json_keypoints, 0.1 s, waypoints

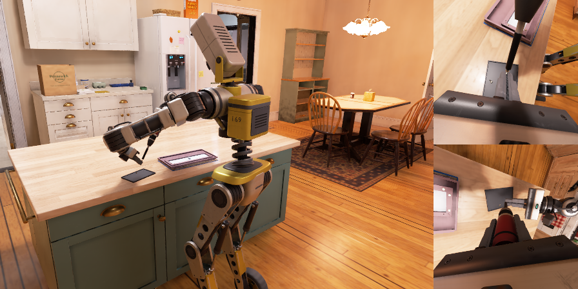R 470 66 206, 0 57 -82, -26 79 56, 35. L 469 171 75, -1 -67 -74, -100 1 0, 2. Base. Camera -730 1027 620, 60 -74 -30, -77 -63 2
{"right": {"points": [470.3, -3.4, 304.5, 477.0, 44.0, 191.1, 462.8, 87.1, 221.5]}, "left": {"points": [470.1, 251.5, 163.3, 458.6, 170.9, 74.5, 480.3, 170.6, 74.5]}, "base": [0.0, 0.0, 0.000]}

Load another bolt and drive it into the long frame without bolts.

{"right": {"points": [469.3, -3.0, 306.1, 472.2, 57.4, 202.0, 467.2, 73.3, 213.0]}, "left": {"points": [469.1, 249.3, 167.1, 458.6, 169.6, 77.4, 479.0, 169.4, 77.5]}}
